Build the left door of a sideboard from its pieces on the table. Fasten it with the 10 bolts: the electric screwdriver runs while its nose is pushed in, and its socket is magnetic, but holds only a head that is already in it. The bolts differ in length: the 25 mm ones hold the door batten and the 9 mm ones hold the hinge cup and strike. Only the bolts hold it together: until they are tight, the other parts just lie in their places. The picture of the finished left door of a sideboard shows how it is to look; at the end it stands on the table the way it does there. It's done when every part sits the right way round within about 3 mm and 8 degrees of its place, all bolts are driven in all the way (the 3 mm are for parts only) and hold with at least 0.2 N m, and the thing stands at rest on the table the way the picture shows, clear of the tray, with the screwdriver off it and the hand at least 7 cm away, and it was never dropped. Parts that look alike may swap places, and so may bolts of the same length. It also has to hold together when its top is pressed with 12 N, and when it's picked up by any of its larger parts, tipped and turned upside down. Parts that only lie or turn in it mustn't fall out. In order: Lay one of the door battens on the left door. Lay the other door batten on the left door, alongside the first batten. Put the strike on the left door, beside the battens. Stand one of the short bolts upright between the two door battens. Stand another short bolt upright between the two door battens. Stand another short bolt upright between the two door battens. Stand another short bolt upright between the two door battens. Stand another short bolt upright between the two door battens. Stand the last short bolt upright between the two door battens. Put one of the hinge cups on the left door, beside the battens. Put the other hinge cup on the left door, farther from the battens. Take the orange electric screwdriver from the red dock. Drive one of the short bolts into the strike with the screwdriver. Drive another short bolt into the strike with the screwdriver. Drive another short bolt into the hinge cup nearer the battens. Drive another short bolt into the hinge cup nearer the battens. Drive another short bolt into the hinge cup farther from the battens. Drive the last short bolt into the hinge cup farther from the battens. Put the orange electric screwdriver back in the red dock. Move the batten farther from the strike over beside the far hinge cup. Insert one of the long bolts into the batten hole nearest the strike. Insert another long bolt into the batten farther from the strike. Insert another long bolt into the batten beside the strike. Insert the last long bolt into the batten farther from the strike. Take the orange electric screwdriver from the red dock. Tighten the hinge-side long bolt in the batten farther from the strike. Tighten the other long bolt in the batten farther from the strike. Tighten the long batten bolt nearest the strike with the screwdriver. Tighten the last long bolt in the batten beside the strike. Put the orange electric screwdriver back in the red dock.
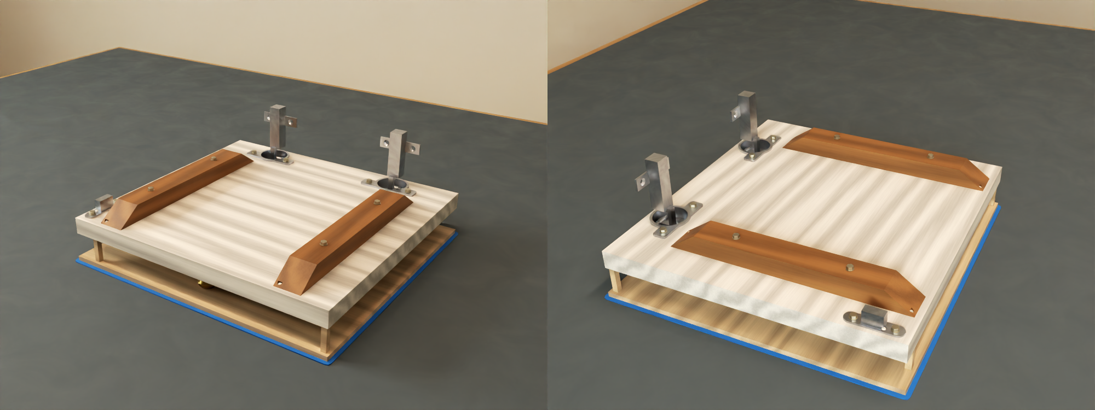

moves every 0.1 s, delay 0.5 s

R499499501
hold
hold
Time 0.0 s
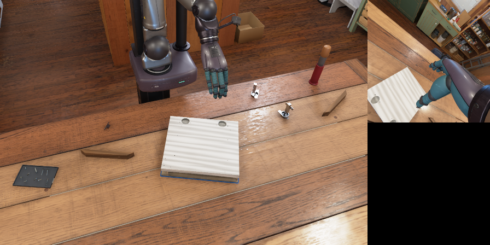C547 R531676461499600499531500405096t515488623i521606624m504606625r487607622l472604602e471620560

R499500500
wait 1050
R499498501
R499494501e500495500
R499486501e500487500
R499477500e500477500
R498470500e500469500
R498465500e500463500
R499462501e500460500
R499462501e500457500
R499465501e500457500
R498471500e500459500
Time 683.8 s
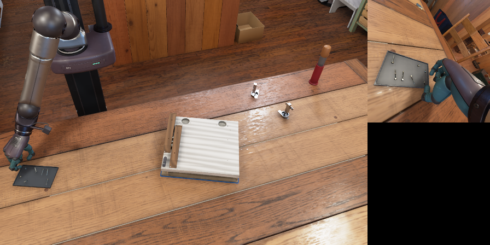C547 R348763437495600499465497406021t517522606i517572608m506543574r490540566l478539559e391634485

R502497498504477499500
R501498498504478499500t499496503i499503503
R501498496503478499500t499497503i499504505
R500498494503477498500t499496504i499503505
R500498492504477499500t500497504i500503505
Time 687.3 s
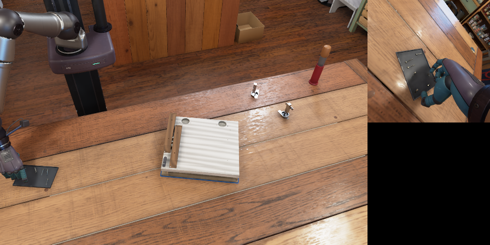C547 R348767428493599511555512417039t515509615i515584616m506543574r490540566l478539559e361638483

R495500505
R495500505
R495499505
R495499505
R495498505
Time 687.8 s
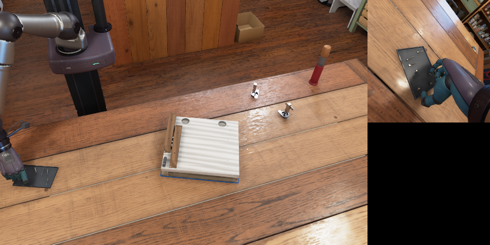C547 R346769429493599510554512417039t515509615i515584616m506543574r490540566l478539559e359640483

R498495504
R500490502t501505495i501493492
R501486500t502512491i502488491
R501485500t502512492i502489493
R501489501t501509496i501493498
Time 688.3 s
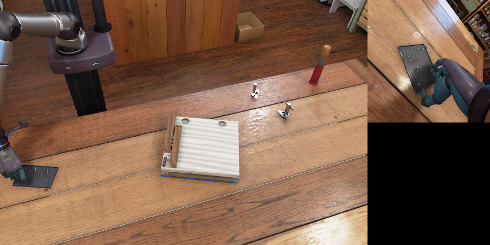C547 R344768430493599511554512417039t515509615i515584616m506543574r490540566l478539559e358639483

Rt499500499i500495499r500500499
Rt500506498i502488496m500500497r500500497l500500498
Rt501515494i503481491l501500497
Rt502521492i504481490m500500497r500500497
Rt500497502i498509504m500500502r500500502l500500502
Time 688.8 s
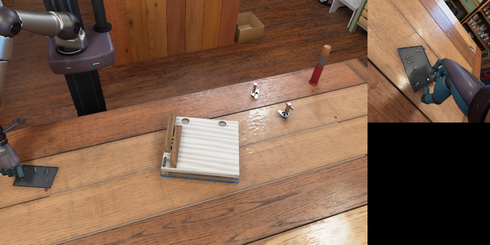C547 R344764430493599510554512417021t517522607i517571607m506543574r490540566l478539559e360636485

Ri497516507r500500502l500500502
Ri496516507m500500503
Rr500500501l500500501
hold
hold
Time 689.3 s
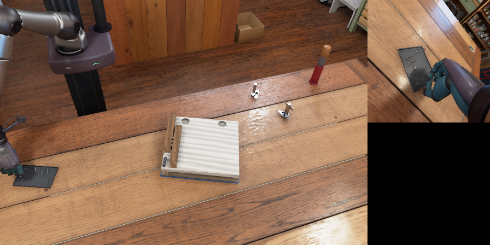C547 R345764431493599511555512417000t518537601i521553600m506543571r490540563l479539557e360636485

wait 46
R500499500
R499495497
R497491491499500500500t500502500i500498501
R496490486495503497500t500503499i500498500e490499503
R495492482490506494500t501507498i501494498m500500497r500500498l500500498
R494496482486509491500t502512496i502489495r500500497l501500497
R493498485483511490500t501514495i502487494m500500497
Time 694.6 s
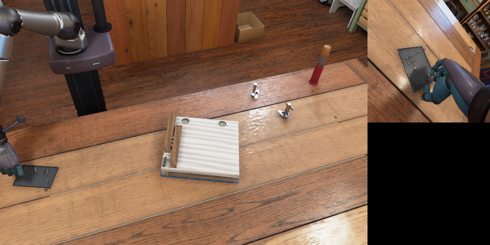C547 R344763430493599511554512417017t517524607i517569607m506543574r490540566l479539559e360636485

R494500489482513491500t501512496i502490496m500500497r500500497l501501497
R495500492482515491500i501495499m500500497r500500497
R497501493483516492500t499490504i498508505m500500502r500500502l500500502
R498501494484516493500t499490504m500500505r500499503l500500502
R499502495485517494500t499491504i498507504
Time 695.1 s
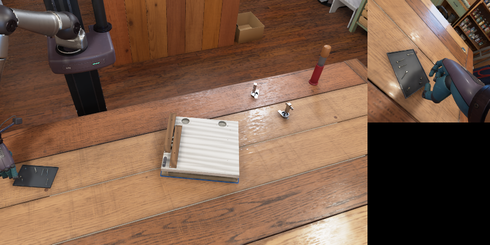C547 R343761422503600497547496412000t518536603i519558604m506543571r490540563l479539557e351636487

R499502496485518495500t500498502i500501502r500500502l500500503
R499502497486520496500t500501500i500498500l500500502
R499502498488521497500t501505498i501495498m500500498r500501499l500500499
R500501498490522497500t500501500i500499500m500500499r500500499l500500499
R500502498491522497500m500501501r500500501l500500501
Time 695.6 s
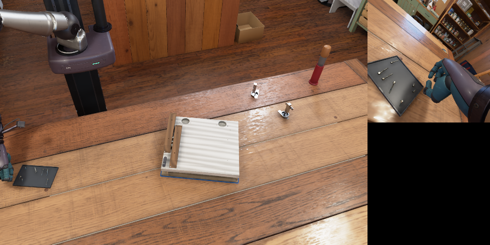C547 R342761418511596473527471408004t517533605i518562607m506543573r490540564l479539557e340640490

R501502498493523498500
R501502499494524498500i500500501
R502502499496524498500i500499500
R502502500498524498500
R502501500500524497500
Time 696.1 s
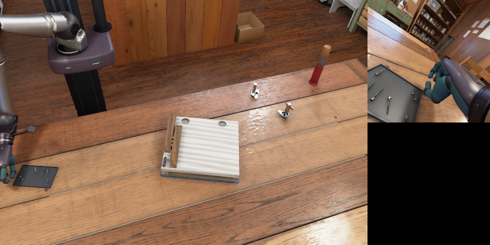C547 R342762415506588453497453412002t518535605i518560607m506543573r490540564l479539558e342645487

R503501501502524497500
R503500501504523497500
R503500501506523496500
R502500502507523495500
R502501502508522495500
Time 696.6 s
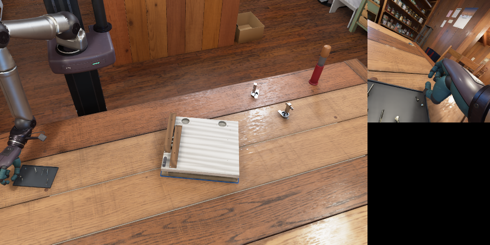C547 R342763414492585448465449422004t517533606i518560608m506544574r490540566l479539560e349648482

R503501503509521494500
R503501504511520493500e509494501
R502500505512520492500
R502500506512519491500
R503501508512518491500
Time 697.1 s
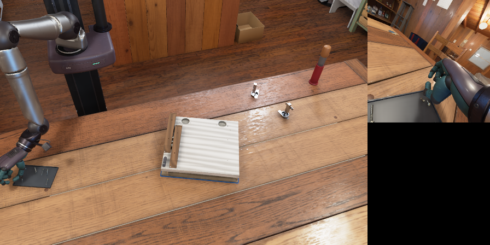C547 R342763415480590461435458437004t517533606i518560608m506544574r490540566l479539560e358646480

R504503511512516490500
R505503515511513492500
R505504520508509493500
R505507518505505496500
R503511511
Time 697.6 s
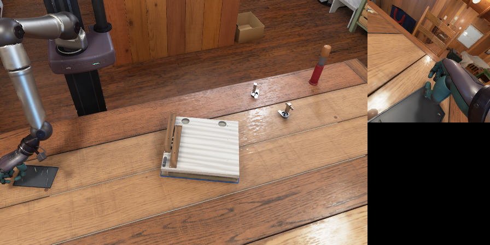C547 R343764417481596480416474452004t517533606i518560608m506544574r490540566l479539560e360643481

R501511505
hold
R500502501
hold
hold
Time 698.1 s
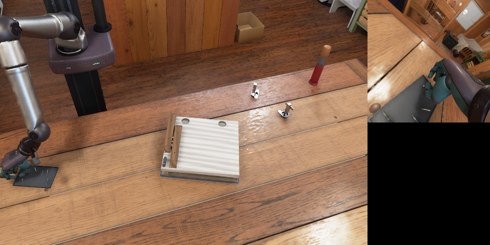C547 R345767424489599495408488463004t517533606i518560608m506544574r490540566l479539560e358643481

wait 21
R500500500500499499500
R502501498500497498500
R503502496501495496500
R504503495502493495500
R503504496502493496500
R502505498501495497500
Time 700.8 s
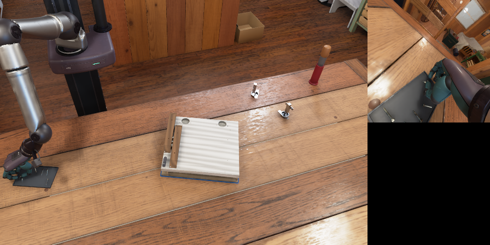C547 R345769425489599496408489463004t517533606i518560608m506544574r490540566l479539560e358644481

R502506499
R501506500
R500505501
hold
hold
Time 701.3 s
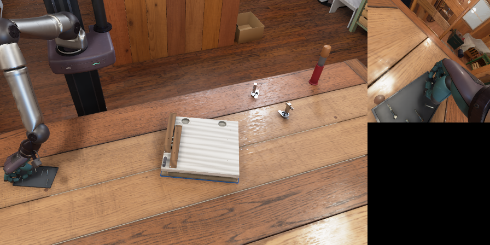C547 R347771423495600497411494456004t517533606i518560608m506544574r490540566l479539560e356645481

hold
hold
hold
hold
hold
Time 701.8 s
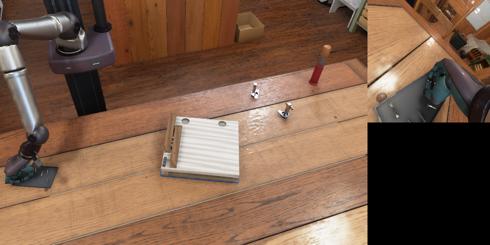C547 R347772422496600497411495454004t517534606i518560608m506544574r490540566l479539560e356646480

hold
Rt500501500i500499499
Rt501503499i501496498m500500498r500500498l500500498
Rt501505498i501495498m500500497r500500497
Rm500500497l501500497
R500500501t500503499i500497499m500500497r500500497
Rt500502500m500500497r500500497l501501498
Rt500502500i500498500m500500497l500500498
Rt500502500i500498500m500500497r500500497l500500498
Rt500502500i500498500m500500497l500500498
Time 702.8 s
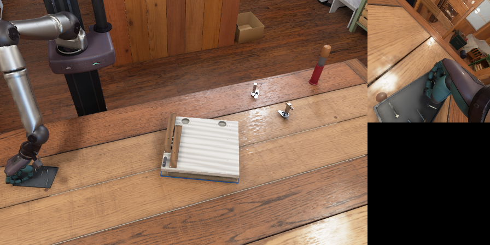C547 R347773423496600497411495454000t518538604i519556606m506544571r491540563l479540557e356646480

Rt500503499i500497499m500500497r500500497l500501498
Rm500500497l500501498
Rt500503499m500500497r499501498l500501498
Ri501497499m500501498l500501498
hold
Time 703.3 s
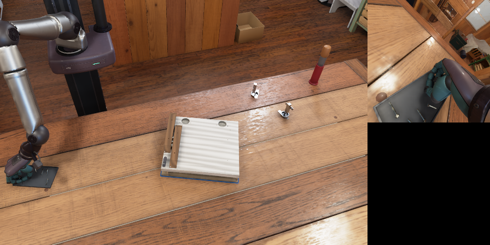C547 R347773423496600497411495454000t518540605i519554606m506544566r491540559l479540554e356646480

Ri501496499m500501499r500501499
Rt500504499
Rr500502499
Ri500496498
Rt500504498
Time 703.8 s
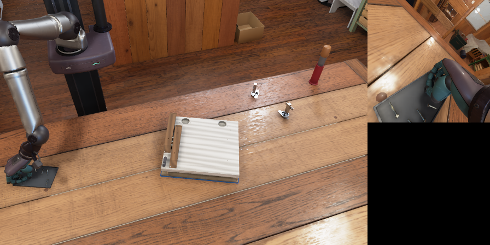C547 R347773423496600497411495454000t518540605i520554607m507545563r490541557l478542551e356646480

R501499501
R500498501
R500495501
R500493501
R500490501
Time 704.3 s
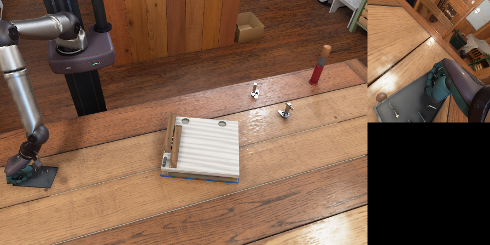C547 R347773423496600497411495454000t518540606i519553607m507545562r490543556l478542551e356646480

R500490501
R500492501
R500496501
Rt501504498
hold
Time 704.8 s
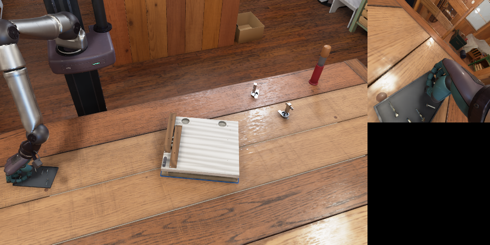C547 R347771423496600497411495454000t518540606i519553607m507545562r490543556l478542551e356645481

hold
hold
hold
hold
hold
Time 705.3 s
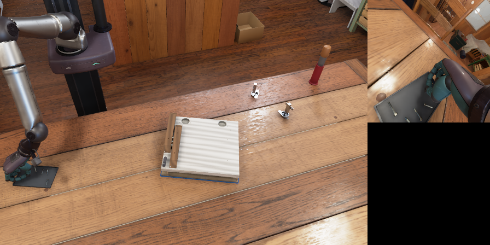C547 R347769423496600497411495454000t518540606i519553607m507545562r490543556l478542551e356643482

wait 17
R500499501
R500493501t501503499
R501485501t500502499i500497498m500500501
R510477504500496499500r500500501l500500501
R522473508500491499500m500499502
R534475511501485498500t500501500i500498499m500499502r500500502l500499502
R541479513501481497500m500499503
R544484514501478497500r500499502
R545487515500477497500m500500502l501500501
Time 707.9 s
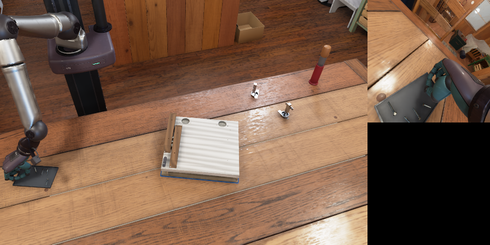C547 R349764423497600497412496452000t518540606i519553607m507545563r490542557l478542551e356640484

R545489515500477497500
R545491515500477497500m500500501r500500501
R546492515500477498500e505489508
R545493516500477498500m500500501l500499501
R545492516500477498500
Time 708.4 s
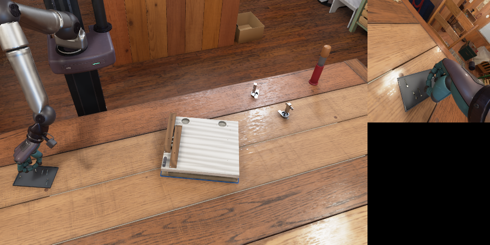C547 R365757428500600498428498431000t518540606i519553607m507544566r490542559l478541553e360629490

R544493516500477498500
R545493516500476498500
R545493516500476498500e505495503
R545493515500477499500
R544493515500477499500e504497502
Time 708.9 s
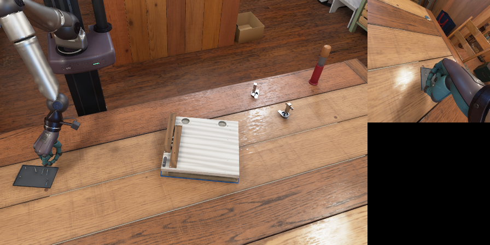C547 R387753436504600499459501409000t518540606i519553607m507544567r490542560l479540555e363624493

R544493515500477499500
R545493516500477499500
R546493515500477499500
R546494515500477499500
R545495515499477499500e508502496
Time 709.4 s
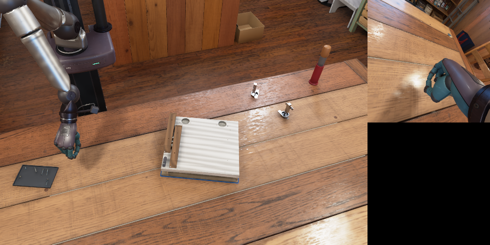C547 R404750442505600500489501401000t518540606i519553607m507544567r490542560l479540555e366622495

R544494515499476499500
R545495515499476499500
R545495515499477499500
R545495515499477500500
R545494515499477500500
